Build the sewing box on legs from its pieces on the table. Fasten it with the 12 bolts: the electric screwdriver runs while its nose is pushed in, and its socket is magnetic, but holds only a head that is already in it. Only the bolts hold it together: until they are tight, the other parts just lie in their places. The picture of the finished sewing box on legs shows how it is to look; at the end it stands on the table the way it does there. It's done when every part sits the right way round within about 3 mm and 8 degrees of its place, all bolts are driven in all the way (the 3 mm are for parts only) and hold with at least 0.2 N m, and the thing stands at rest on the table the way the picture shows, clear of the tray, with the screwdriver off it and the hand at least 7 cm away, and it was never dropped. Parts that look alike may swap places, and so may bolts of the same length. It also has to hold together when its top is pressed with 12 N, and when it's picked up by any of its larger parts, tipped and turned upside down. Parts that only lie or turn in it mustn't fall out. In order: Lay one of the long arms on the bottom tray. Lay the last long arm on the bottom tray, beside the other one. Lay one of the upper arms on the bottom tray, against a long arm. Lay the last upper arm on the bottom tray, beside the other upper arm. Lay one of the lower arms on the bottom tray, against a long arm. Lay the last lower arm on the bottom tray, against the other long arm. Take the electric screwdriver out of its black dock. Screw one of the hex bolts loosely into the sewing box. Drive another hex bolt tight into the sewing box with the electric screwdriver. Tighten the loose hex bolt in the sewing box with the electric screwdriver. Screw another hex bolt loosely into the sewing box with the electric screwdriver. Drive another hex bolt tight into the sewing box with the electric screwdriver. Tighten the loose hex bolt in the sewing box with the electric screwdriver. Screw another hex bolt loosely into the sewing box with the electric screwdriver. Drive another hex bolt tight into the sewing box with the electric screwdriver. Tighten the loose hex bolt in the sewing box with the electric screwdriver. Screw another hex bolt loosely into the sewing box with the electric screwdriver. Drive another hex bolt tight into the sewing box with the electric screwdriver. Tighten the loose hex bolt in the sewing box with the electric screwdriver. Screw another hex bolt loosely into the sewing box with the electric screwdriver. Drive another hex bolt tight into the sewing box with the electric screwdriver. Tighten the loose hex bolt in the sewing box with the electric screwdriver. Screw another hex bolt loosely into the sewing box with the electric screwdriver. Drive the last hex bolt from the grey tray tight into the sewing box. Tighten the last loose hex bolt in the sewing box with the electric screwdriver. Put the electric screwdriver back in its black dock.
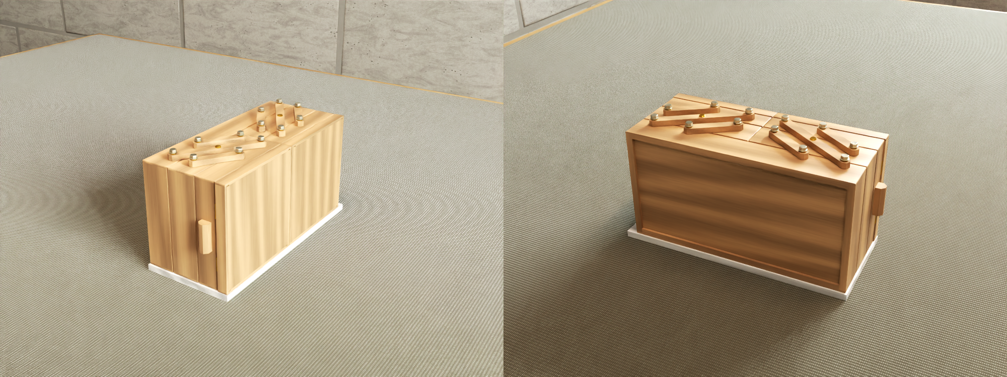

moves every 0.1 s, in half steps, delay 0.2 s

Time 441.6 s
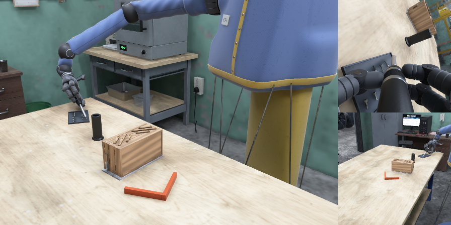C522 R390631620545540421475420445018t500476659i515518660m485514660e447534727

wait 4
Rt500512495
hold
R502494500
R504474498504500502500
R506446494508500504500m500490494
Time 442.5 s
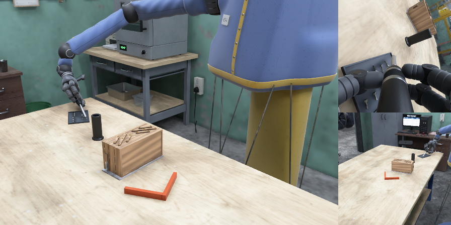C522 R390631620545540421475420445018t500475659i515518660m485514660e447534727

R506416492512498508500
R506398492516498510500
R508392488518500510500e508442518
R512394482518500510500
